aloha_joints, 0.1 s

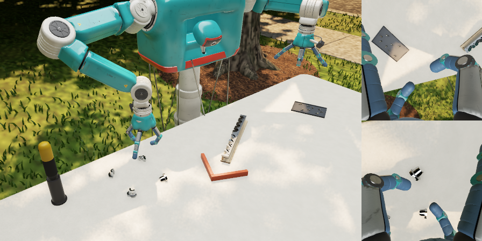R joints 37 90 -77 132 61 -58 21, 253 -392 75, 0 0 -100, 77 64 0, 43, tips 0 -29 113, 95 0 109, 0 27 112, -96 0 109. L joints 58 66 -47 123 -92 100 6, 377 270 264, 1 0 -100, 48 -88 0, 37, tips 0 25 111, 95 0 110, 0 -25 111, -96 0 109. Torso joints 496. Base. Camera 1056 -825 734, -68 50 -53, 59 81 0
[1.020, 1.152, -0.829, 2.153, -1.604, 1.737, 0.097, 0.29, 0.000, 0.025, 0.111, 0.095, 0.000, 0.110, 0.000, -0.025, 0.111, -0.096, 0.000, 0.109, 0.652, 1.564, -1.343, 2.305, 1.070, -1.016, 0.362, 0.34, 0.000, -0.029, 0.113, 0.095, 0.000, 0.109, 0.000, 0.027, 0.112, -0.096, 0.000, 0.109, 0.496, 0.000, 0.000, 0.000]

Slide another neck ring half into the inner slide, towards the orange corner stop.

[1.020, 1.154, -0.827, 2.155, -1.603, 1.737, 0.097, 0.29, 0.000, 0.025, 0.111, 0.096, 0.000, 0.109, 0.000, -0.025, 0.111, -0.096, 0.000, 0.108, 0.598, 1.539, -1.357, 2.250, 1.008, -0.968, 0.405, 0.26, 0.000, -0.028, 0.113, 0.093, 0.000, 0.111, 0.000, 0.016, 0.106, -0.093, 0.000, 0.112, 0.496, 0.000, 0.000, 0.000]
